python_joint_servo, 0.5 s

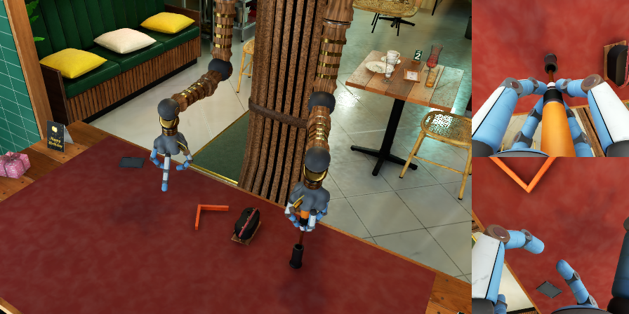R joints -14 0 9 95 -1 -96 68, 541 -199 188, 0 -1 -100, 46 -89 0, 36, tips 0 -28 163, 146 0 157, 0 28 163, -145 0 158. L joints 10 7 10 92 -1 -101 107, 557 400 222, -4 -2 -100, 60 -80 -1, 24, tips 0 25 179, 19 -1 176, -4 -19 177, -23 -2 178. Torso joints 702. Base. Camera 1623 719 1267, -70 -40 -58, -52 85 4
right.servo_j([-0.248, 0.007, 0.154, 1.663, -0.011, -1.668, 1.185])
right.gripper.move(0.036)
right.move_thumb(0.000, -0.028, 0.163)
right.move_index(0.146, 0.000, 0.157)
right.move_middle(0.000, 0.028, 0.163)
right.move_ring(-0.145, 0.000, 0.158)
left.servo_j([0.168, 0.128, 0.178, 1.605, -0.017, -1.771, 1.868])
left.gripper.move(0.024)
left.move_thumb(0.000, 0.025, 0.179)
left.move_index(0.019, -0.001, 0.176)
left.move_middle(-0.004, -0.019, 0.177)
left.move_ring(-0.023, -0.002, 0.178)
torso.move(0.702)
base.move(0.000, 0.000, 0.000)

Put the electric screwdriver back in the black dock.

left.servo_j([0.169, 0.120, 0.183, 1.556, -0.002, -1.702, 1.865])
left.gripper.move(0.010)
left.move_thumb(0.001, -0.001, 0.163)
left.move_index(-0.013, -0.001, 0.154)
left.move_middle(-0.002, 0.014, 0.154)
left.move_ring(0.014, 0.002, 0.152)
